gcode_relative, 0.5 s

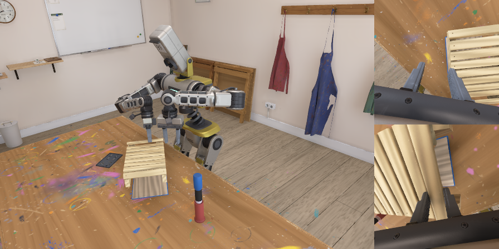R 358 82 187, 16 26 -95, -50 -81 -31, 27. L 380 330 283, 1 0 -100, 62 -79 0, 46. Base. Camera 992 1244 868, -55 -72 -42, -77 63 -6

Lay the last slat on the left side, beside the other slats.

T1 G91 G1 X0.8 Y1.0 Z-8.1 A0.0 B0.0 C0.0 S0.5
